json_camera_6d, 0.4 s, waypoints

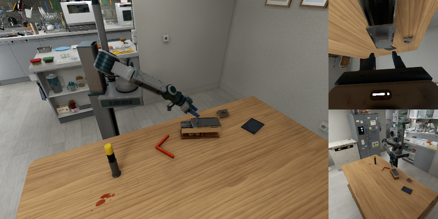R 195 17 1037, 76 51 41, -4 -59 81, 51. Base. Camera 811, -2 -81 -59
{"arm": {"position": [0.195, 0.017, 1.037], "rotation": [-0.648, 0.628, 0.431, -0.036, -0.590, 0.806], "gripper": 0.051}, "base": [0.000, 0.000, 0.000]}

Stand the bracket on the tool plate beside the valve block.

{"arm": {"position": [0.197, 0.017, 1.038], "rotation": [-0.649, 0.627, 0.430, -0.036, -0.590, 0.806], "gripper": 0.051}, "base": [0.041, 0.000, 0.001]}
